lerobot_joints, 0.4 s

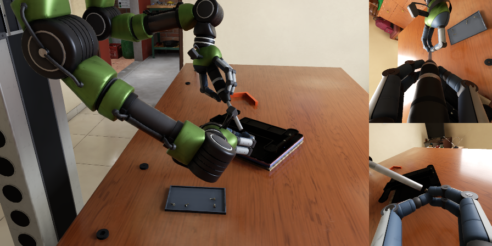R joints 0 11 49 79 -90 -11, 526 -1 132, 53 78 -34, 79 -60 -15, 0, tips 0 -5 129, 12 4 131, -12 4 131. L joints -6 -9 111 20 -105 -18, 462 76 226, 49 -55 -68, -74 16 -66, 19, tips 0 19 145, 12 -19 145, -12 -15 145. Torso joints 783. Base. Camera 518 -727 511, -18 89 -42, 98 20 -2
{"right_j1.pos": -0.4, "right_j2.pos": 10.7, "right_j3.pos": 48.8, "right_j4.pos": 79.5, "right_j5.pos": -90.0, "right_j6.pos": -11.3, "right_grip.pos": 0, "right_thumb_x.pos": 0.0, "right_thumb_y.pos": -4.7, "right_thumb_z.pos": 129.0, "right_index_x.pos": 11.5, "right_index_y.pos": 4.1, "right_index_z.pos": 130.9, "right_middle_x.pos": -11.5, "right_middle_y.pos": 4.1, "right_middle_z.pos": 131.1, "left_j1.pos": -5.9, "left_j2.pos": -8.6, "left_j3.pos": 110.8, "left_j4.pos": 20.0, "left_j5.pos": -104.9, "left_j6.pos": -18.3, "left_grip.pos": 15, "left_thumb_x.pos": 0.0, "left_thumb_y.pos": 18.9, "left_thumb_z.pos": 145.0, "left_index_x.pos": 11.5, "left_index_y.pos": -19.1, "left_index_z.pos": 145.4, "left_middle_x.pos": -11.5, "left_middle_y.pos": -15.5, "left_middle_z.pos": 145.2, "t1.pos": 783.3, "forward.pos": 0.0, "left.pos": 0.0, "turn_left.pos": 0.0}

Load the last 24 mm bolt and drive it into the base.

{"right_j1.pos": -0.5, "right_j2.pos": 10.2, "right_j3.pos": 49.6, "right_j4.pos": 79.5, "right_j5.pos": -90.0, "right_j6.pos": -10.9, "right_grip.pos": 0, "right_thumb_x.pos": 0.0, "right_thumb_y.pos": -0.3, "right_thumb_z.pos": 127.1, "right_index_x.pos": 11.5, "right_index_y.pos": -0.6, "right_index_z.pos": 128.8, "right_middle_x.pos": -11.5, "right_middle_y.pos": -1.0, "right_middle_z.pos": 129.0, "left_j1.pos": -10.8, "left_j2.pos": -11.4, "left_j3.pos": 114.7, "left_j4.pos": 4.1, "left_j5.pos": -96.6, "left_j6.pos": -37.1, "left_grip.pos": 3, "left_thumb_x.pos": 0.0, "left_thumb_y.pos": -12.8, "left_thumb_z.pos": 128.1, "left_index_x.pos": 11.5, "left_index_y.pos": 6.8, "left_index_z.pos": 133.5, "left_middle_x.pos": -11.5, "left_middle_y.pos": 5.5, "left_middle_z.pos": 135.2, "t1.pos": 783.5, "forward.pos": 0.0, "left.pos": 0.2, "turn_left.pos": 0.0}
